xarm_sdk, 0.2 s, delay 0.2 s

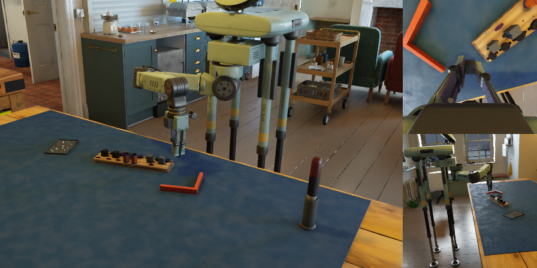R 567 -16 92, 0 1 -100, -39 -92 -1, 20. Base. Camera 1684 785 707, -79 -49 -37, -53 84 2
arm.set_servo_cartesian([566.7, -16.0, 92.2, -179.7, 0.1, -23.1])
arm.set_gripper_position(140)
base.move(0.0, 0.0, 0.0)

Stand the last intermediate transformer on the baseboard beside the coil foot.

arm.set_servo_cartesian([590.5, -110.1, 92.3, -179.8, -0.1, 0.8])
arm.set_gripper_position(85)
base.move(-0.1, -0.3, 0.0)
